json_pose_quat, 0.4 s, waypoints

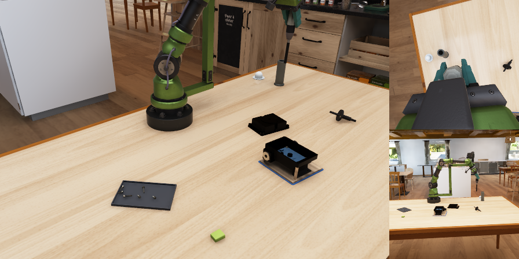R 119 539 304, 0 50 -87, 100 -1 -1, 35. Camera 875 -647 553, -66 58 -48, 66 75 0
{"arm": {"position": [0.119, 0.539, 0.304], "rotation": [0.185, -0.686, -0.680, -0.182], "gripper": 0.035}}

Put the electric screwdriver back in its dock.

{"arm": {"position": [0.049, 0.615, 0.294], "rotation": [0.207, -0.637, -0.721, -0.180], "gripper": 0.025}}
